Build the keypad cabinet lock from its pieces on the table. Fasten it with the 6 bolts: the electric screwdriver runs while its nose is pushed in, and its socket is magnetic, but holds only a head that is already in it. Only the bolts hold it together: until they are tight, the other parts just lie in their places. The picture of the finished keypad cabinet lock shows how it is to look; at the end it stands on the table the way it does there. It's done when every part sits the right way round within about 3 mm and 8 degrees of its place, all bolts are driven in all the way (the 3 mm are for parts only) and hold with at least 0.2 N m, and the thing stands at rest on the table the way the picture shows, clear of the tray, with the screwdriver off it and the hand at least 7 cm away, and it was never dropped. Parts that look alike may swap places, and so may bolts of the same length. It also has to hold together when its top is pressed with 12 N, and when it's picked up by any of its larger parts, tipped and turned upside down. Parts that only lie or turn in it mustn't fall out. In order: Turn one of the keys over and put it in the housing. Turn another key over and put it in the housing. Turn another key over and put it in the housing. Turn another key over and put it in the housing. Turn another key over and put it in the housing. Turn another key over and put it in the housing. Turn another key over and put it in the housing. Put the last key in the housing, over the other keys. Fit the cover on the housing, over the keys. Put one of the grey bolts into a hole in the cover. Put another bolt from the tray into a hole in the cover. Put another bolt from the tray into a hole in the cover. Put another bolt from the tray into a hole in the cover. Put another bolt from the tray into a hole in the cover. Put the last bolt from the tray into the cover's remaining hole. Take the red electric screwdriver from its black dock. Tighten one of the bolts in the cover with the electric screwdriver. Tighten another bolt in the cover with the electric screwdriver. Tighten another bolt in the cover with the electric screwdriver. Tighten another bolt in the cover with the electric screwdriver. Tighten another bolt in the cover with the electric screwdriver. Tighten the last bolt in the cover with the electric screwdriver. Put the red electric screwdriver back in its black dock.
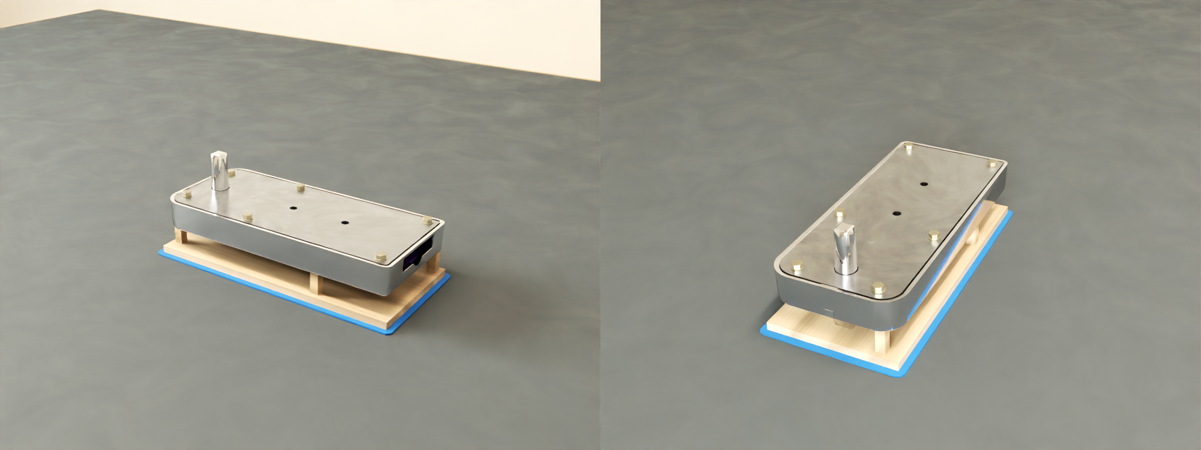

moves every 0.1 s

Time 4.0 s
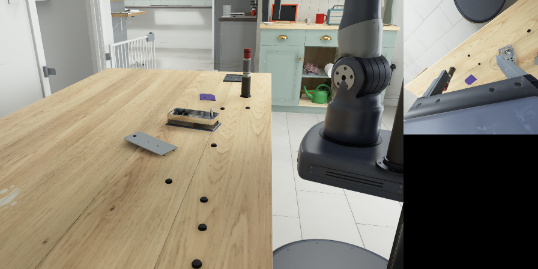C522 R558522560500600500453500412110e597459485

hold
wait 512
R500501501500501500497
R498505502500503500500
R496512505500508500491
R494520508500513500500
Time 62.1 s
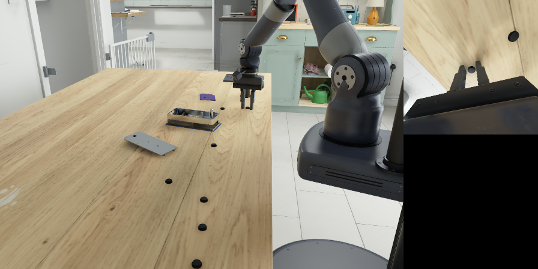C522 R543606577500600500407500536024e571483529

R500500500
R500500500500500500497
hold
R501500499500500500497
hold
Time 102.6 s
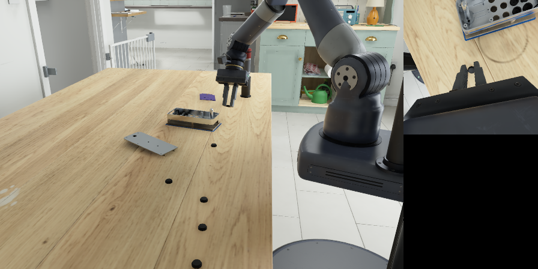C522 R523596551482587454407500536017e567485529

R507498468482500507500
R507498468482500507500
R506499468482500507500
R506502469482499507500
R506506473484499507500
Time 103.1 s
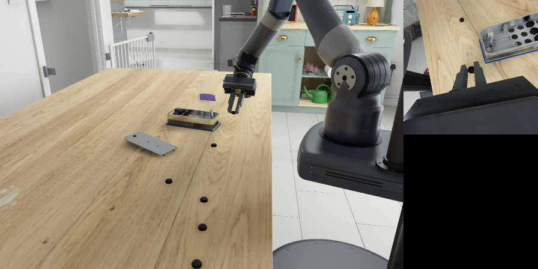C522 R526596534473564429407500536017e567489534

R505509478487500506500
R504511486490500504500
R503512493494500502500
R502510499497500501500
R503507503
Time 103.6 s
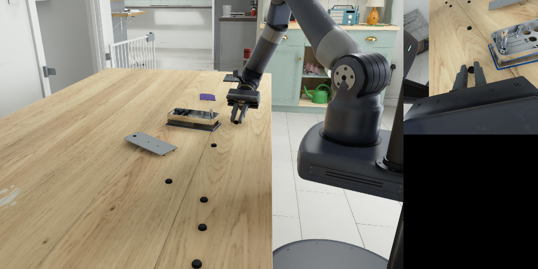C522 R528602528469550419407500536017e566498541

R503504506
R504502507
R504501508
R504502509
R503503509
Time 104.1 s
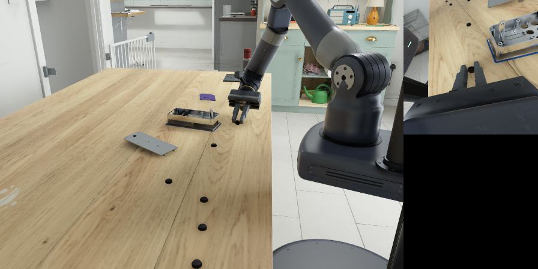C522 R529603532469550419407500536017e567500543

R504503508
R503503507
R503502506
R502501505
R502500504500500500510
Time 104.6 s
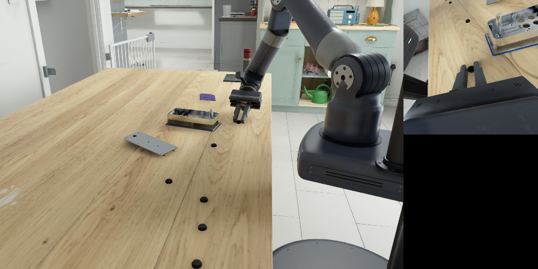C522 R531604536469550419407500536017e568502545

hold
hold
hold
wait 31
R501500499502500499500
R501499499505500498500
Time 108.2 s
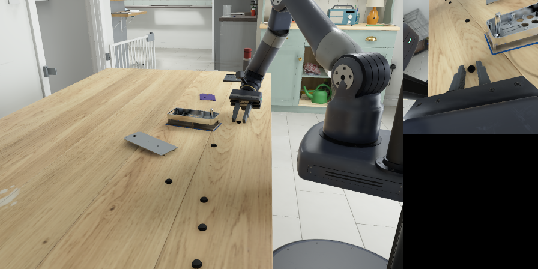C522 R531604536469550419407500536027e568502545

R501499500509500497500
R500498500513500495500
R501498500516500494500
R501499500516500494500
R501500500516500493500
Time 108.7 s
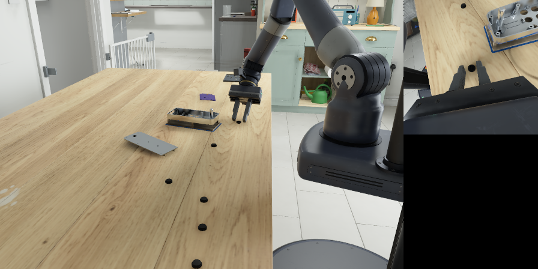C522 R531604536474570434407500536027e568491536

R500500500517500493500
R500500500517500494500
R500500500517500494500
R501500500516500493500
R501500500516501493500
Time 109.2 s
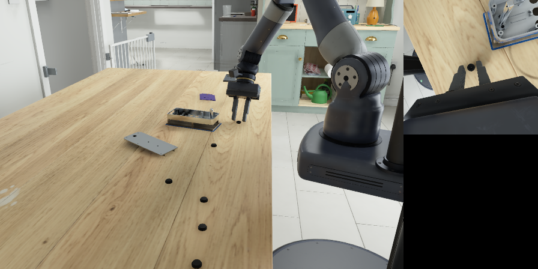C522 R531604537484590459407500536027e568481523

R501501500516501493500
R501501500516500493500
R501501501517500493500
R501500501517500494500
R501500500515500495500
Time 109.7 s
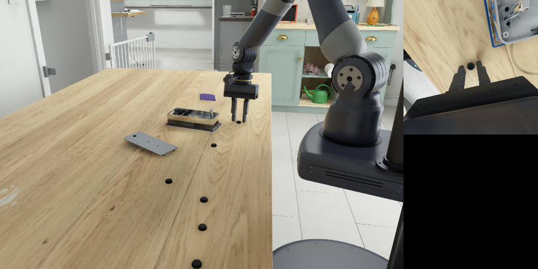C522 R531605537496599489407500537027e566475512

R501500500511500496500
R500500500507500497503
R500501500
R500501500501500500497
R501501500500500500500
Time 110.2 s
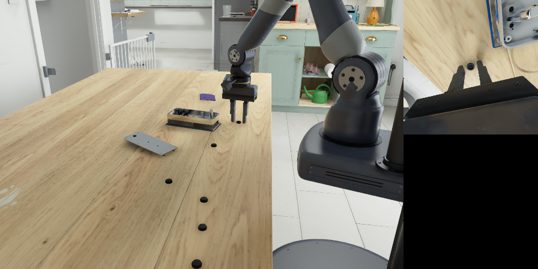C522 R531605537500600501407500537029e564474508

hold
hold
R500500500500500500497
hold
R501500500500500500497
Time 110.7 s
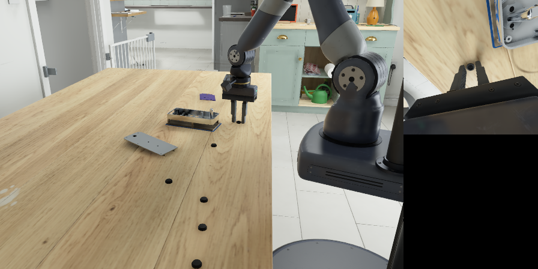C522 R531605537500600501407500537024e564474509

R501500500
R501500500500500500497
hold
R500500500500500500497
hold
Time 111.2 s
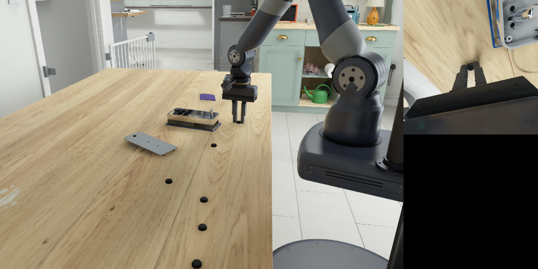C522 R531606537500600501407500537017e564474509

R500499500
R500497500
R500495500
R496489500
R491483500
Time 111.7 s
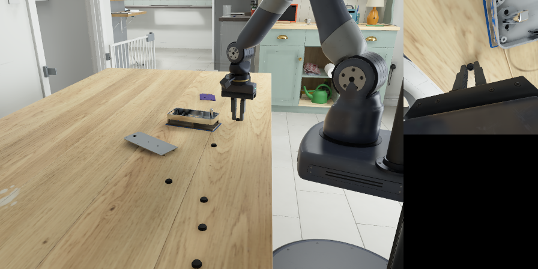C522 R530602537500600501407500537017e565473507

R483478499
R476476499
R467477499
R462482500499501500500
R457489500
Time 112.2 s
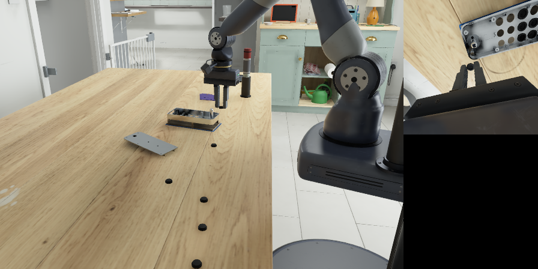C522 R513591537500600500407500537017e563472503

R454495499
R455501498
R457504499
R465506499
R474508499
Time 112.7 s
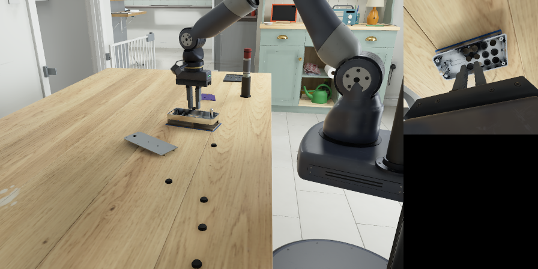C522 R491593536501600500407501538017e550481504

R484508500
R493506500
R498503500
hold
hold
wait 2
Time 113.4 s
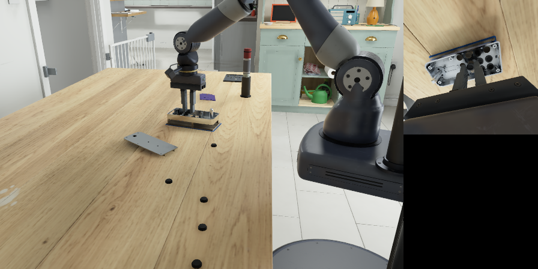C522 R488595536500600500407500537017e546484505

hold
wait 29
R501501501501501500500
R501503501
R501504500
R501504500
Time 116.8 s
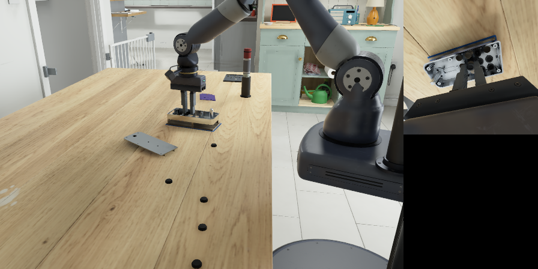C522 R488597536500600501408500538017e546485505

R501504500
R501505501
R501504501
R501502500
R501501500
